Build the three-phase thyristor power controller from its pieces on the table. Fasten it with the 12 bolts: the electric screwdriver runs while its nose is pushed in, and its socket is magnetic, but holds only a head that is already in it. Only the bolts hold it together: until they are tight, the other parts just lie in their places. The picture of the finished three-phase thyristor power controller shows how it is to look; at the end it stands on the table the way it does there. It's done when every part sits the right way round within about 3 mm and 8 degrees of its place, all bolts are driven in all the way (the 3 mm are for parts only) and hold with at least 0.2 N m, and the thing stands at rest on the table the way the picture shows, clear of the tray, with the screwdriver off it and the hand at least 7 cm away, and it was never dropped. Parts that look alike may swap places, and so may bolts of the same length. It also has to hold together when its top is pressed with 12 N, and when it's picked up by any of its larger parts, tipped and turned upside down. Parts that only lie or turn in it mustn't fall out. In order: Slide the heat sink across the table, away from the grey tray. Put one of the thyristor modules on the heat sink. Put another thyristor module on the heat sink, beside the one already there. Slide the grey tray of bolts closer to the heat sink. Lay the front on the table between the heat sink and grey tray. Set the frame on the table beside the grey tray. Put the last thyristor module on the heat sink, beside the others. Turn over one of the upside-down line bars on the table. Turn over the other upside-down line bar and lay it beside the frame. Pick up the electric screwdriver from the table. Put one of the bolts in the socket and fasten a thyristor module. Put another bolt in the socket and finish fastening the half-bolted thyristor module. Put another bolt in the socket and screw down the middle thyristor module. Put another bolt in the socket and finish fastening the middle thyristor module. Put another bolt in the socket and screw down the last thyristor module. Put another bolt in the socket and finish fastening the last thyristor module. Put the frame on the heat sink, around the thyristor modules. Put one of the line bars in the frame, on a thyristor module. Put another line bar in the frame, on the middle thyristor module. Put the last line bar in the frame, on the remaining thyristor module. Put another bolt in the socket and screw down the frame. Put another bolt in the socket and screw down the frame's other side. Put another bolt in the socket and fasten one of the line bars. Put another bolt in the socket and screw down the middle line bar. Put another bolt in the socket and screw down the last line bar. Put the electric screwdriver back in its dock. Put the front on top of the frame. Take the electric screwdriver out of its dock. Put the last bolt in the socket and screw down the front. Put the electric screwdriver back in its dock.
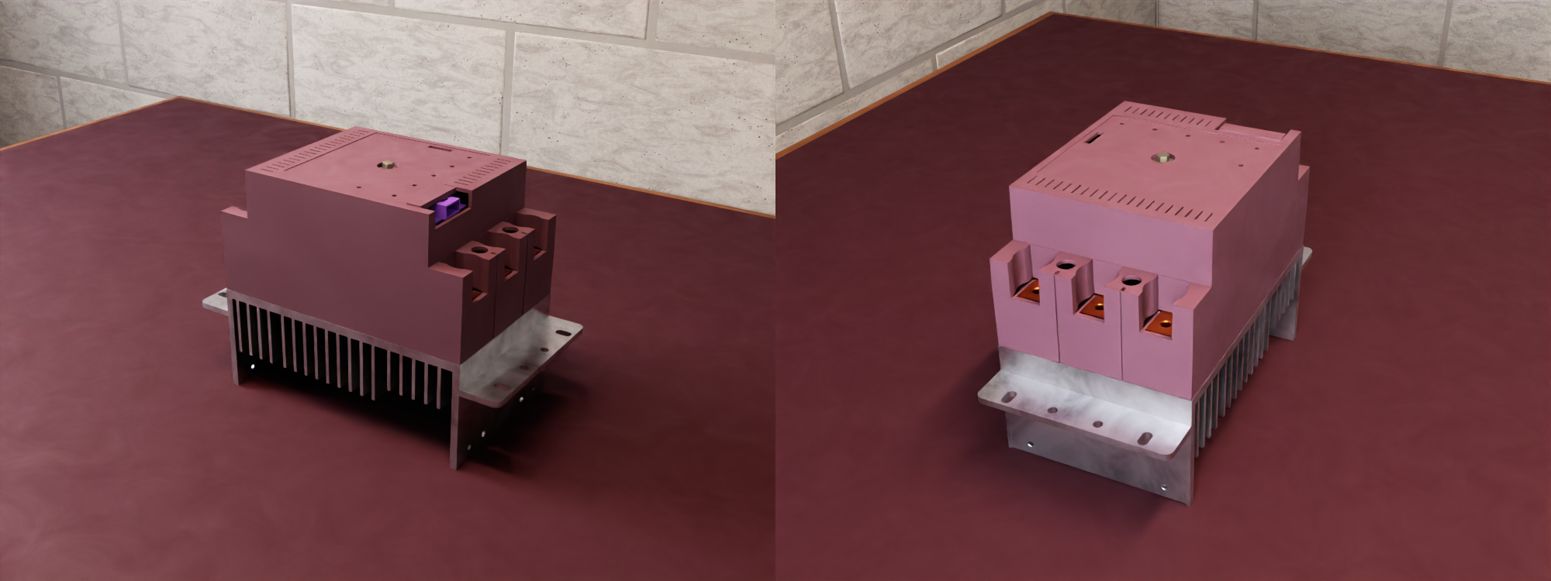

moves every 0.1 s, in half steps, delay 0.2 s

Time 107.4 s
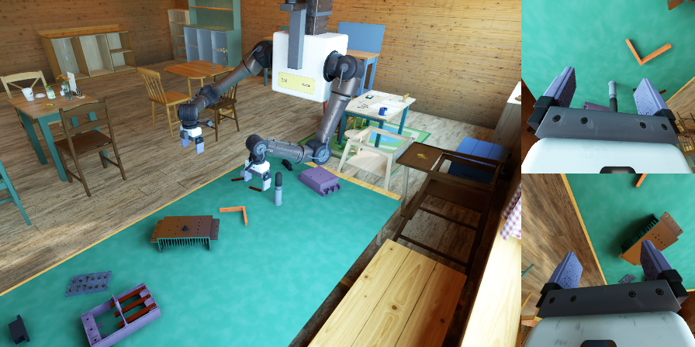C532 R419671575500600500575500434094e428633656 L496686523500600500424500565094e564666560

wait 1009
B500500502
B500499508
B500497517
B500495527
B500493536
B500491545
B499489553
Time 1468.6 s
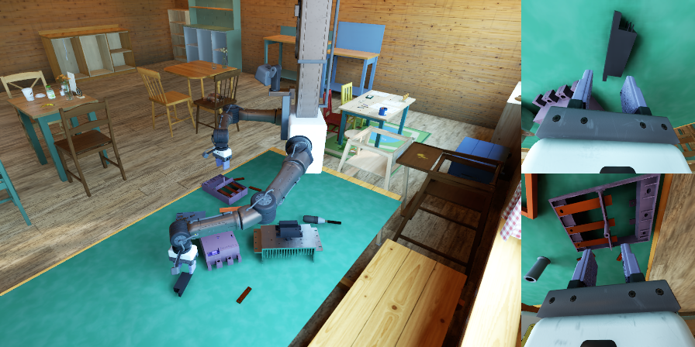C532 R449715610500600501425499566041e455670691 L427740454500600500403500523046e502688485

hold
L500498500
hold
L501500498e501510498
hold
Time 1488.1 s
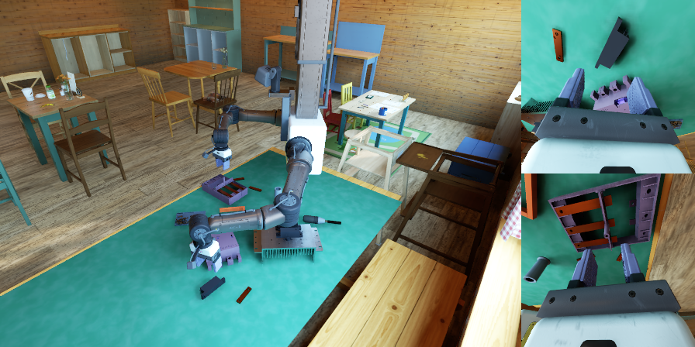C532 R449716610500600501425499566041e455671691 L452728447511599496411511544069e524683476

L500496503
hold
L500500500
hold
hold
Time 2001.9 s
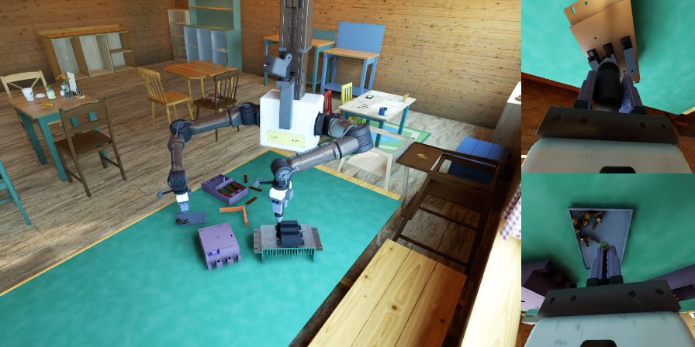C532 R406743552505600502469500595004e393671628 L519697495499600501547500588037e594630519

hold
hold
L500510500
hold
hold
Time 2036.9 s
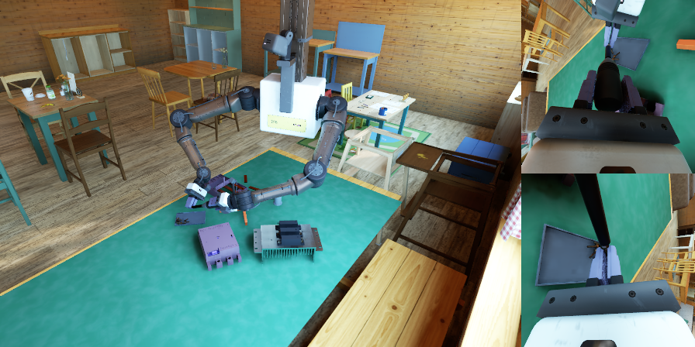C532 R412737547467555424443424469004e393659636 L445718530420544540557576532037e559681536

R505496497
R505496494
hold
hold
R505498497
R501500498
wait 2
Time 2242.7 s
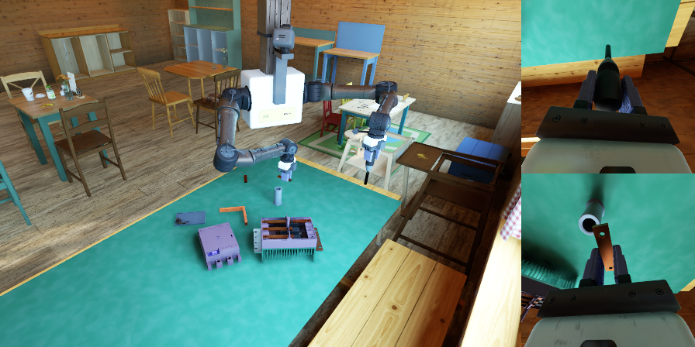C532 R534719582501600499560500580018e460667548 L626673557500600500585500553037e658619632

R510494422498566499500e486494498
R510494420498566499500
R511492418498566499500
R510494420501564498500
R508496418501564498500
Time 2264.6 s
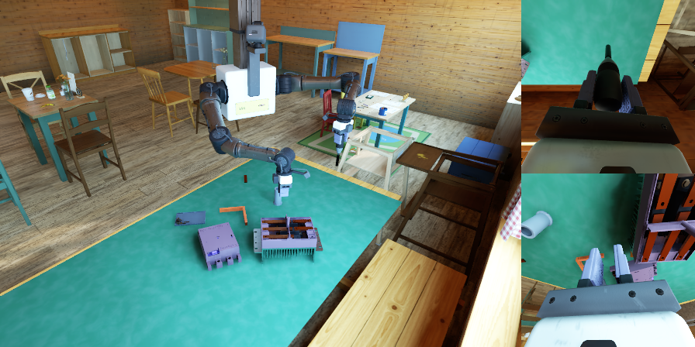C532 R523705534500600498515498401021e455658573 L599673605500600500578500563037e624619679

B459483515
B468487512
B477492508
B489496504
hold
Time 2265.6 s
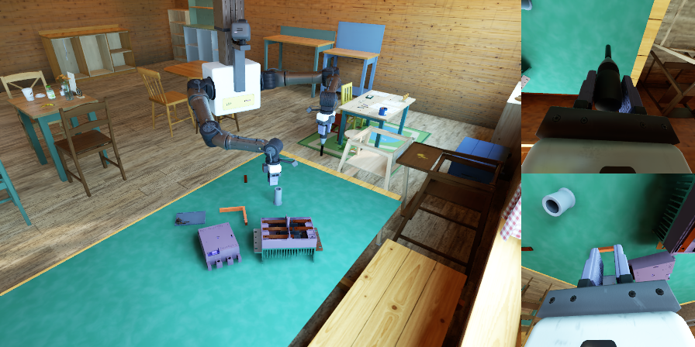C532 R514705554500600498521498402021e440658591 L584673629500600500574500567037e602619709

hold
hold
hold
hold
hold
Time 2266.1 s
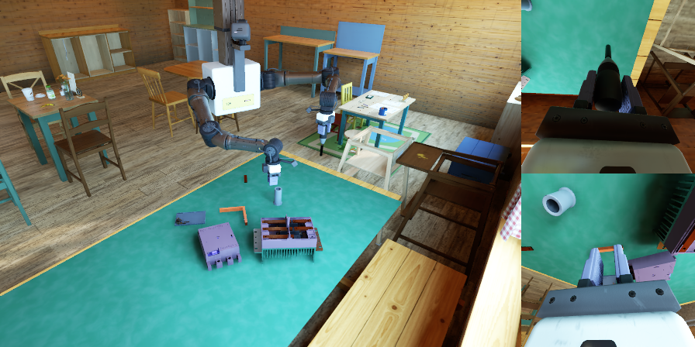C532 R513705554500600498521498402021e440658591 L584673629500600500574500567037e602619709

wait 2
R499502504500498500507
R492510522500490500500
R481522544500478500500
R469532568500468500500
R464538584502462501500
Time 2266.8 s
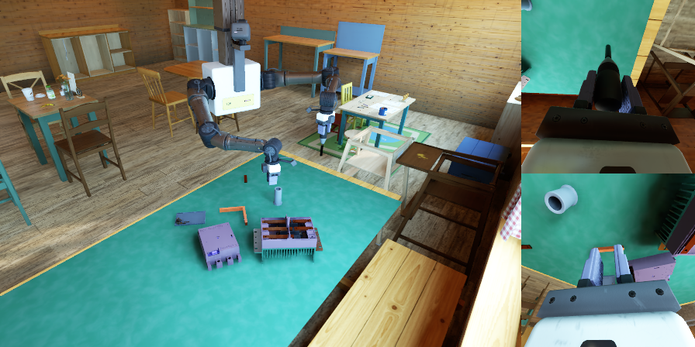C532 R512706557500600498526498403026e439659591 L584673629500600500574500567037e602619709

R463538594502458501500e438532500
R464538597502456501500
R463536594500456500500
R462538593502458501500
R459540593502458501500
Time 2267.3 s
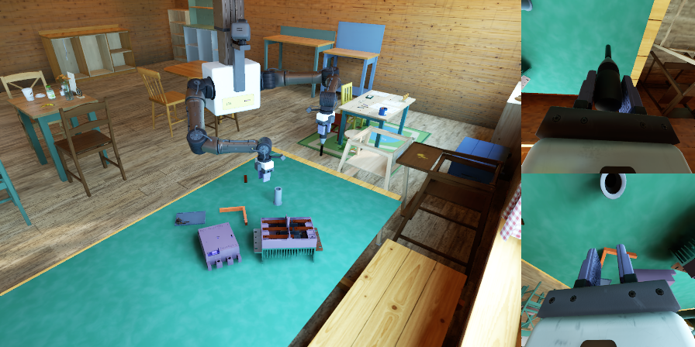C532 R504714577500600498555498416028e423668591 L584673629500600500574500567037e602619709

R459542593502458501500e460522508
R459540593500456500500
R462536593502456501500
R462538599502458501500
R462540599502458501500e481524513
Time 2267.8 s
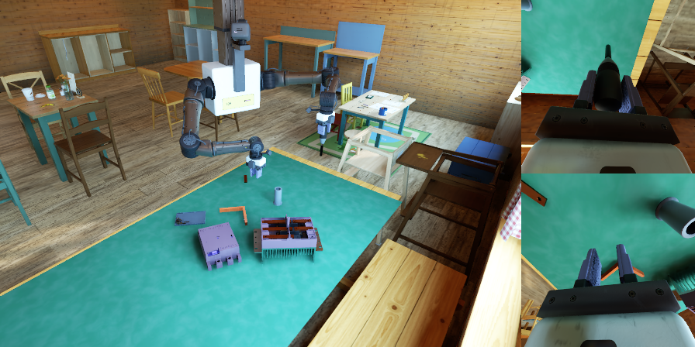C532 R492726604500600498585498447028e412675593 L584673629500600500574500567037e602619709

R461540597500458500500
R463536594500458500500
R465536596502458501500
R466534591502458501500e503522515
R470528574500466500500
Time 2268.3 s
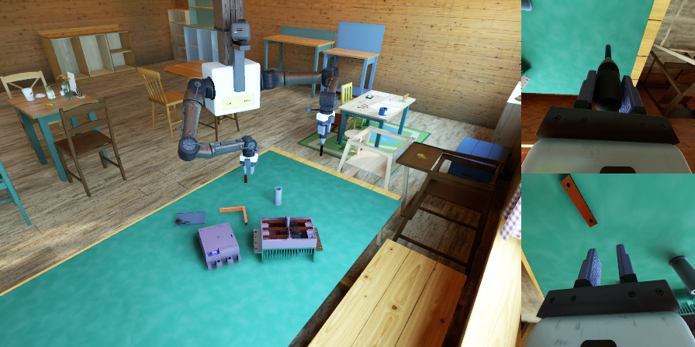C532 R483735627501600498598499479028e408682597 L584673629500600500574500567037e602619709

R478520552500476500500
R488510527502488501500
R496502507
hold
hold
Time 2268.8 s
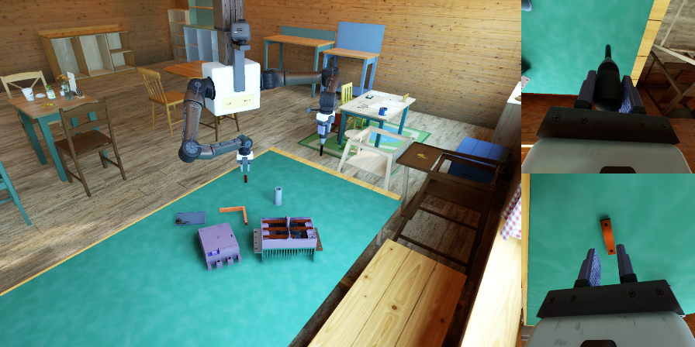C532 R477741644501600499600500506028e408687601 L584673630500600500574500567037e602619709

hold
hold
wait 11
R502504501
R502518501500498500500
R502534501
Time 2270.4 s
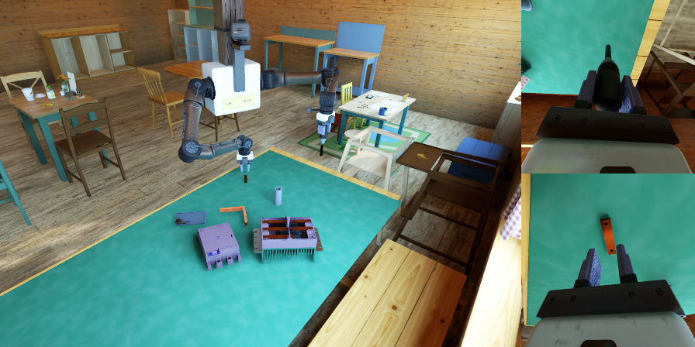C532 R477741644500600499600500506028e408687601 L584673629500600500574500567037e602619709

R502548501
R502550501e501514511
R500540500
R501530498
R501524498
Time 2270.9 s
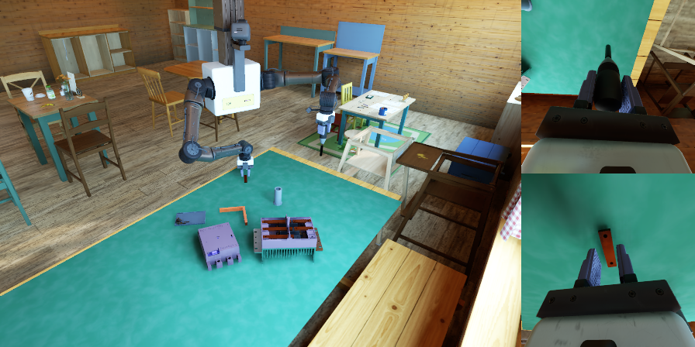C532 R477751644500600499600500507028e408690603 L584673630500600500574500567037e602619709

R501518498
hold
hold
R500500500500500500472
R500500500
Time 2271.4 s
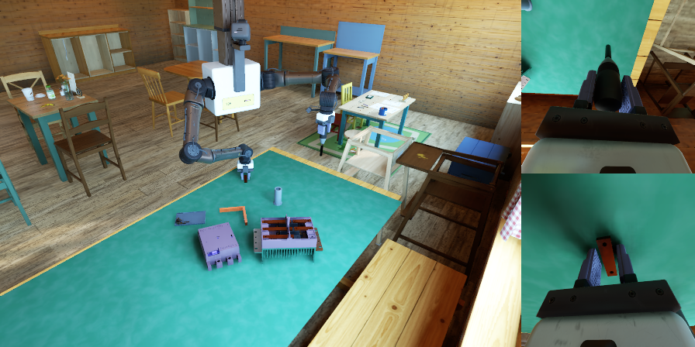C532 R477756644500600499600500507028e408691605 L584673629500600500574500567037e602619709

hold
hold
hold
hold
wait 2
R501498498
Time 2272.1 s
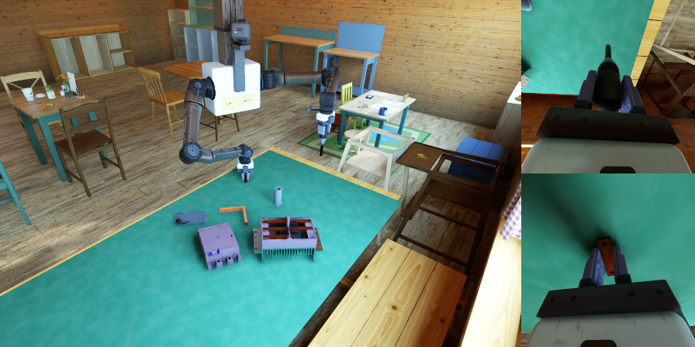C532 R477756644500600499600500507018e408692605 L584673629500600500574500567037e602619709

R501488498
R501472498
R501452498
R501440498e503478481
R500454500
hold
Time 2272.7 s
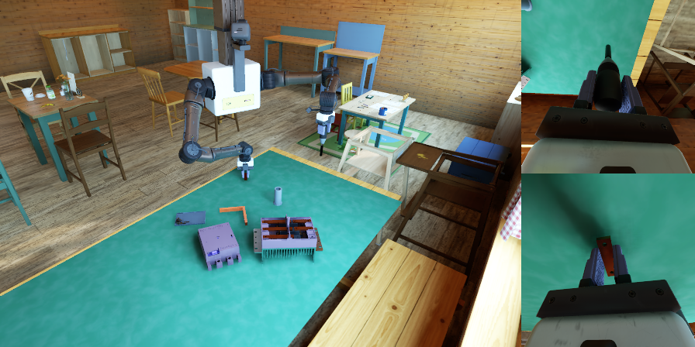C532 R477752644500600499600500507018e408690603 L584673629500600500574500567037e602619709

hold
hold
hold
hold
hold
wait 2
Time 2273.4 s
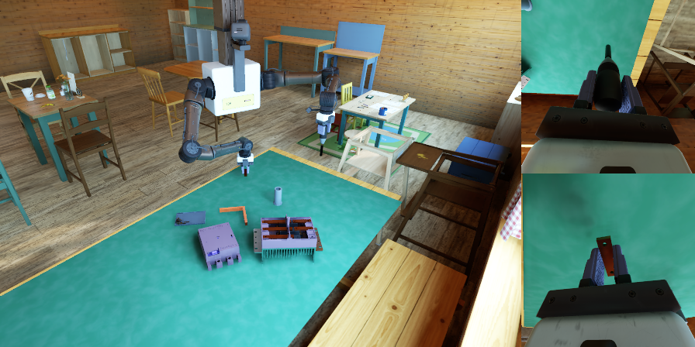C532 R477745644500600499600500507018e408688601 L584673629500600500574500567037e602619709

hold
B502501501
B509504507
B520507517
B533511527
B544515535
B553517541
B559517546
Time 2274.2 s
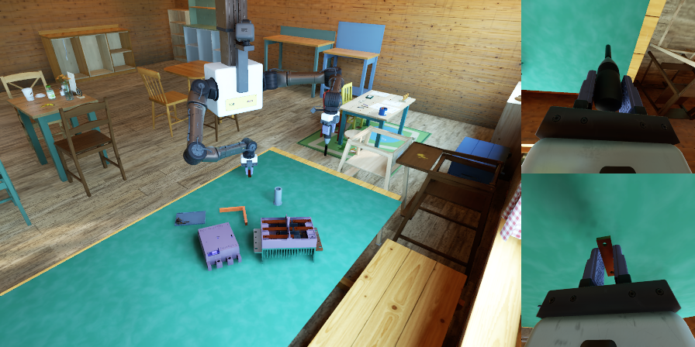C532 R485745640500600499599500511018e419688594 L593673630500600500571500571037e608619710

B563516549
B565514550
B562511548
B557508544
B550505538
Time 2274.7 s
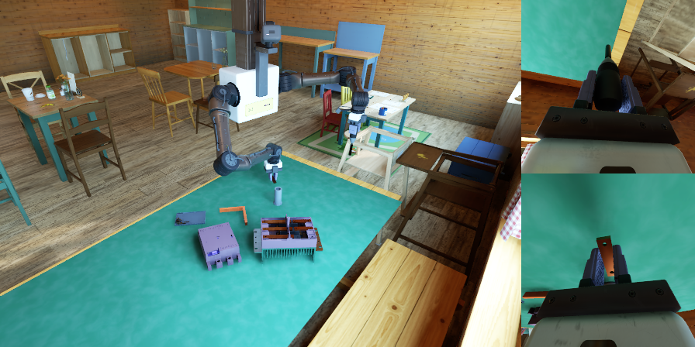C532 R521745624500600499596500527018e463688568 L629673632500600500558500581037e630619713

B540503531
B528501522
B515500512
hold
hold
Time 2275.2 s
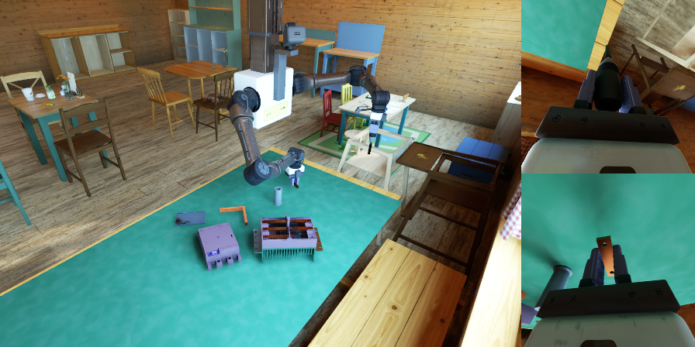C532 R548744612501600499592500539018e497688550 L654672635500600500547500588037e644619716

hold
hold
hold
R501498498
hold
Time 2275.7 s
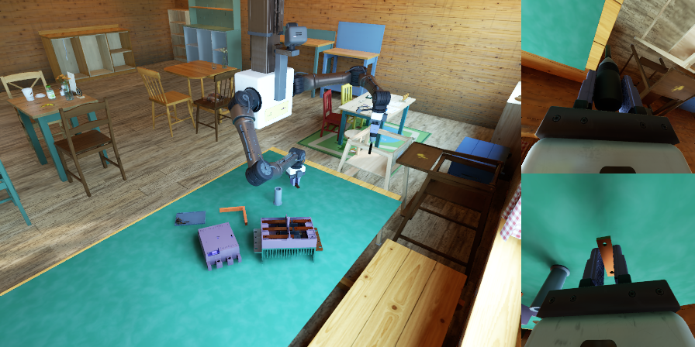C532 R549745612500600499592500540018e498688549 L654673635500600500547500588037e644619716

hold
hold
hold
hold
hold
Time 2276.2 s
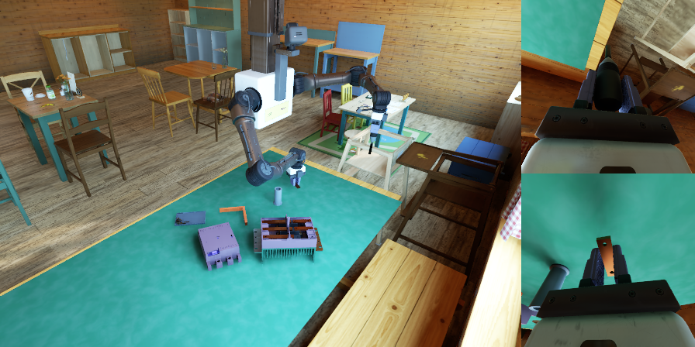C532 R549745612500600499592500540018e498688549 L654673635500600500547500588037e645619716

hold
R501496496500498500500
R499488476500494500500
R498476452500488500500
R499466423500480500500
R498460405500476500500
R499462398500474500500
R497466397499472502500e456430456
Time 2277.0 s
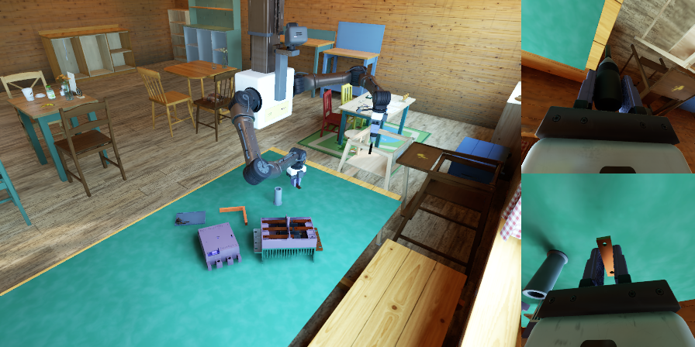C532 R548740603501600499588500548018e495681543 L654673635500600500547500588037e645619716

R496466395499472502500
R496466395500474500500
R496468395500474500500
R497468397499472502500
R499470395497472500500
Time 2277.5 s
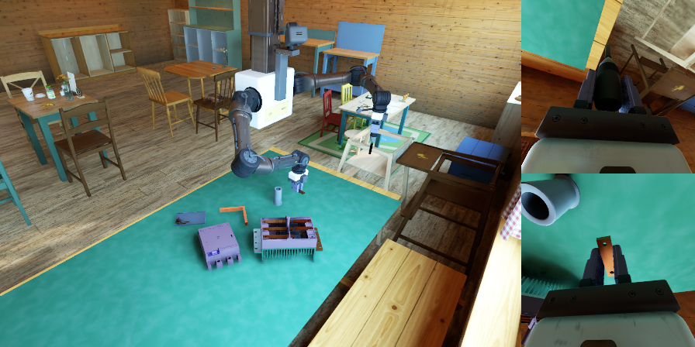C532 R548731576500600499574500568018e482664532 L654673635500600500547500588037e645619716

R496470392498472499500
R494472391500472500500e465458489
R494474391500472500500
R496476395499472502500
R496480398499472502500
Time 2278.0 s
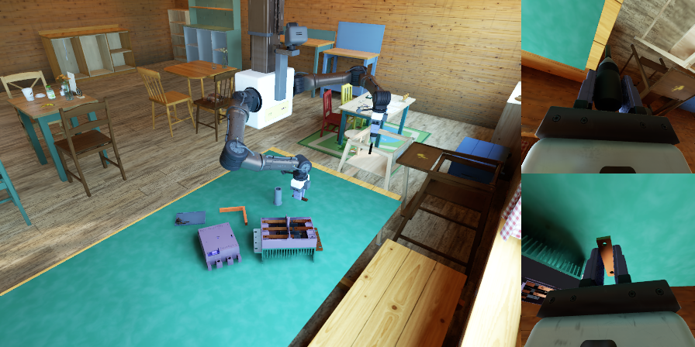C532 R546723548500600499554500584018e471652528 L654673635500600500547500588037e645619716

R497480397500472500500
R497482394500472500500
R496484392499470502500
R498488392497470500500e515486497
R498488392498472499500
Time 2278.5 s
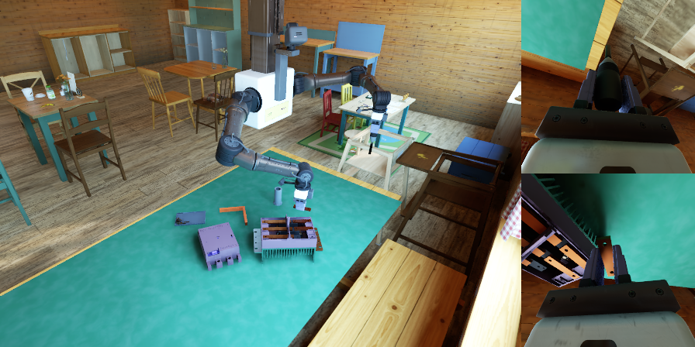C532 R545718521500600500531500595018e467647527 L654673635500600500547500588037e645619716

R500486391500472500500
R498490392499472502500
R500496403499474502500
R500518438499482502500
R501532470497490500500
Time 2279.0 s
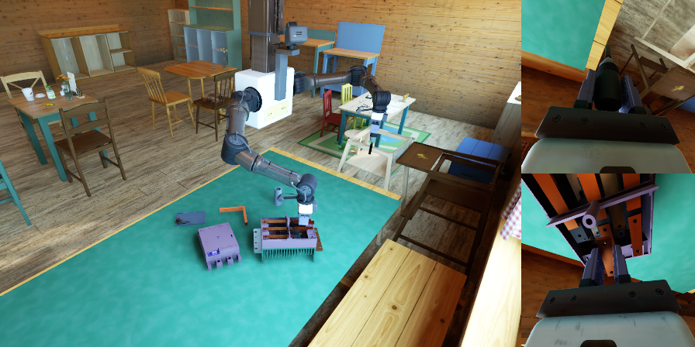C532 R544714492500600500506500600018e474646527 L654673635500600500547500588037e645619716

R501526493
hold
hold
hold
hold
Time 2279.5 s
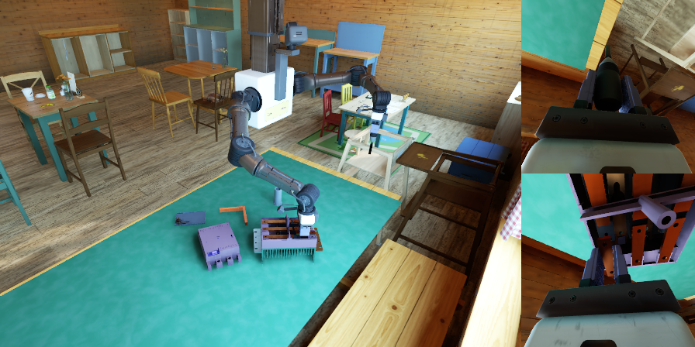C532 R544719483499600499497501600018e480648527 L654673635500600500547500588037e645619716

hold
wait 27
R502508501501500498500
R503518503503500497500
R505520504503500497500
hold
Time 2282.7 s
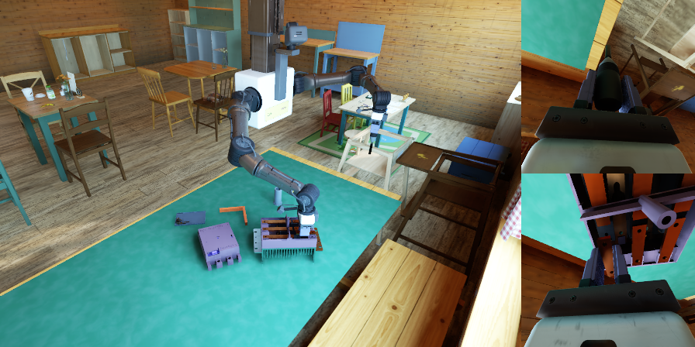C532 R544719483500600499497501600018e480649528 L654673635500600500547500588037e645619716

hold
hold
hold
R500500500
hold
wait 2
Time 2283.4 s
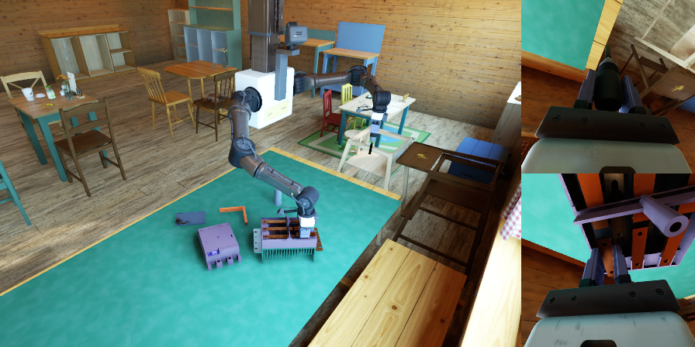C532 R545722484501600500497500600018e480650528 L654673635500600500547500588037e645619716

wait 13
R500502500
R498506499
R498506499
R500504500
hold
hold
R501500498
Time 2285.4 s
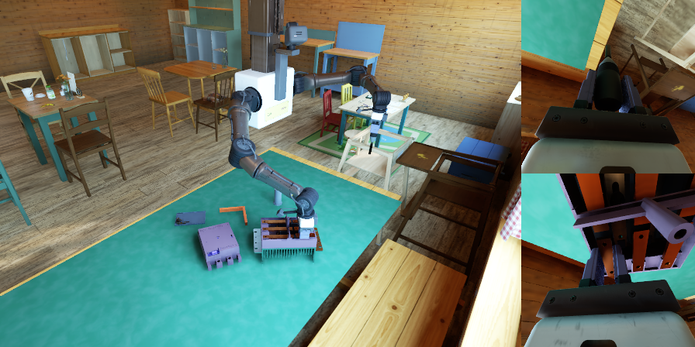C532 R544723484501600500497500600018e480651528 L654673635500600500547500588037e645619716

R503502500
hold
R501502498
R498504499
R500506500
hold
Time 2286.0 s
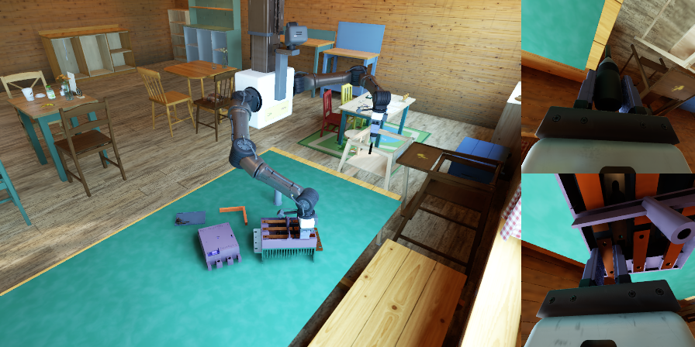C532 R545724484501600500497500600018e481651528 L654673635500600500547500588037e645619716

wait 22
R500500500500500500514
R500500500500500500503
R500498500
R500490500
R501482493
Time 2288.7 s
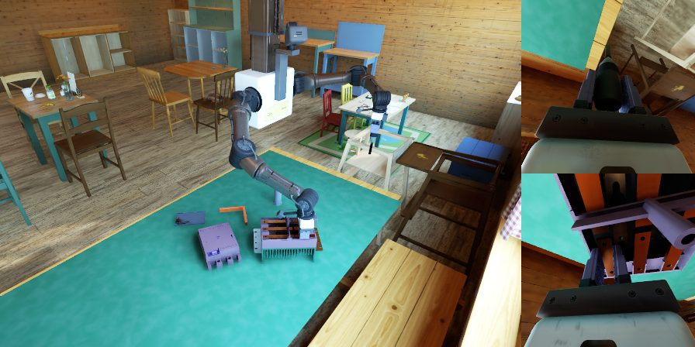C532 R544724484501600500497500600018e481651528 L654673635500600500547500588037e645619716

R500470490
R500466500e489478494
R502450504
R503432500
R504428498
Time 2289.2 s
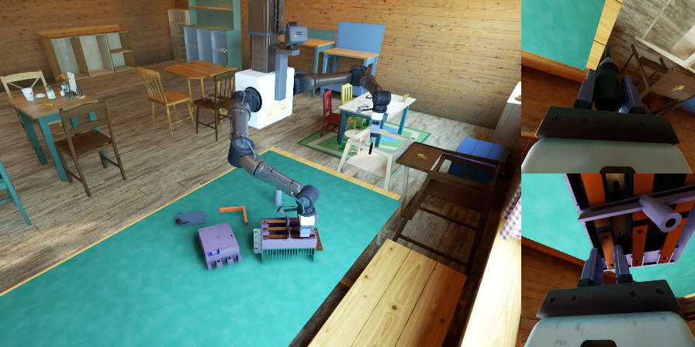C532 R545719484501600500497500600021e479649527 L654673635500600500547500588037e645619716

R503444500
R502470501
hold
hold
hold
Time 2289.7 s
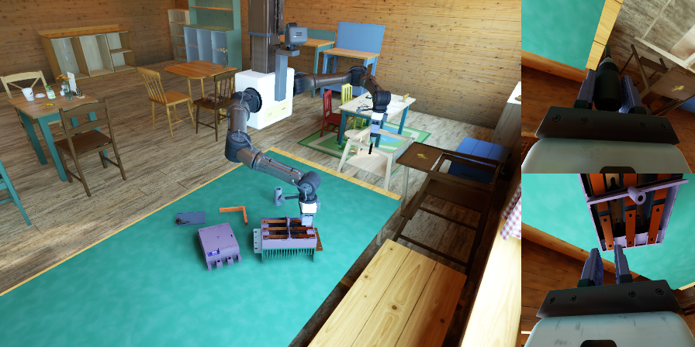C532 R545705484501600500497500600021e476642526 L654673635500600500547500588037e645619716

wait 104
B501500496
B504500488
B508500478
B512500468
B515501459
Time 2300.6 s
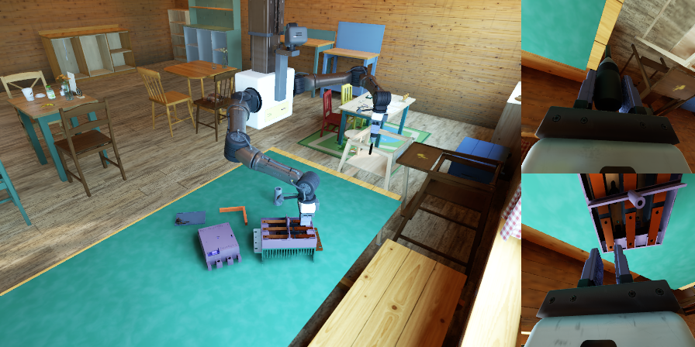C532 R543705483501600500498500600021e475642526 L654673633500600500548500588037e646619714

R501498498 B518502451
B521502443
B524502436
B526504429
B528507424
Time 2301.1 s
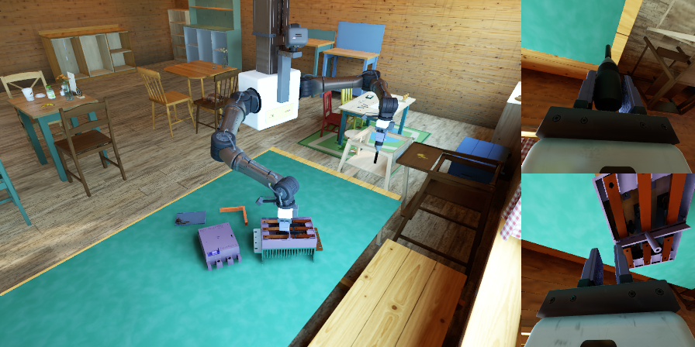C532 R523705476501600500512500599021e459642528 L654673609500600500559500581037e657619686

B529509421
B531510419
B531512417
B530515416
B529517416
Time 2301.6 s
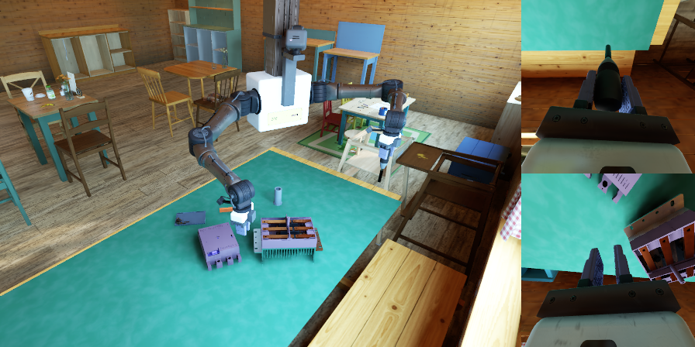C532 R479705470501600500541500591021e435642537 L643673558500600500580500559037e669619635

B527517418
B525518421
B522519426
B519518430
B517517436
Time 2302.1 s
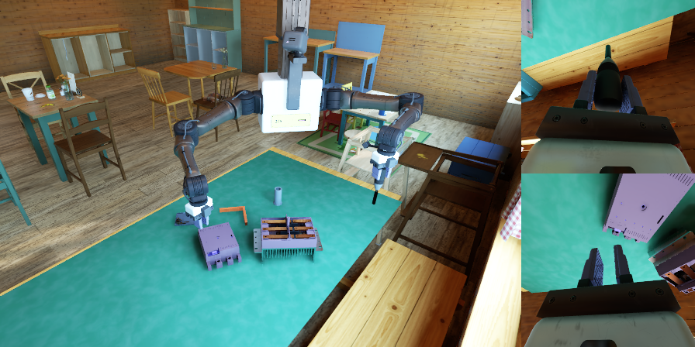C532 R438704480501600499566500575021e417642558 L621673515500600500595500533037e669619581

B514516443
B511514451
B508512459
B506509468
B504506478
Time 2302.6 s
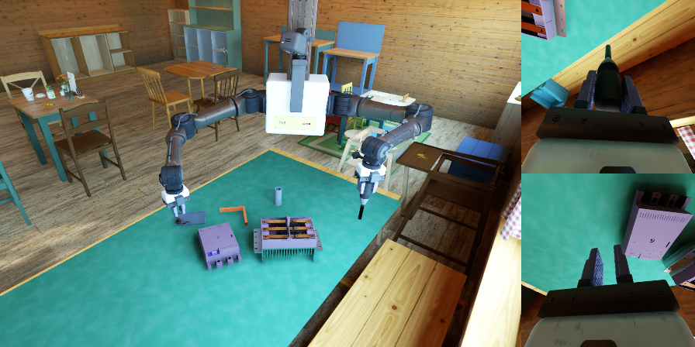C532 R414705498501600499581500558021e410642579 L600673492500600500599500511037e662619545

B502504488
hold
hold
hold
hold
